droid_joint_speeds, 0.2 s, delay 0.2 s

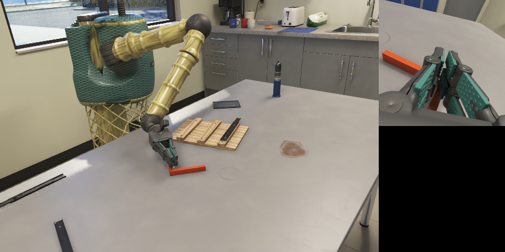R joints 107 10 -52 118 6 66 -132, 538 -828 816, 59 -77 -25, -80 -61 0, 7. Torso joints 529. Base. Camera 831 -1718 1374, -22 88 -42, 98 21 -6

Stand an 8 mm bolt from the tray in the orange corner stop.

[-0.01, 0.01, 0.01, -0.01, 0.01, 0.00, 0.00, 0.95, 0.000, 0.000, 0.000, 0.00]
